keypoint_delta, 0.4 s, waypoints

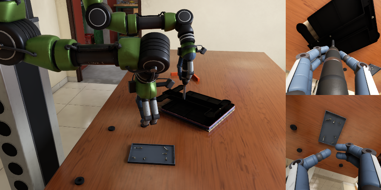R 2 372 608, 0 100 0, 32 0 -95, 9, tips 0 -14 130, 12 13 131, -12 13 131. L 174 367 947, -3 100 0, 24 0 -97, 20, tips 0 19 145, 12 -19 146, -12 -16 145. Base. Camera 511, -1 42 91, 100 2 0

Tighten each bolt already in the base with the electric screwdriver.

R500500500499500504502500496t500501500i500499500m500499500 L500505500496500515503500486t500468484i500527488m500522490 B500500500
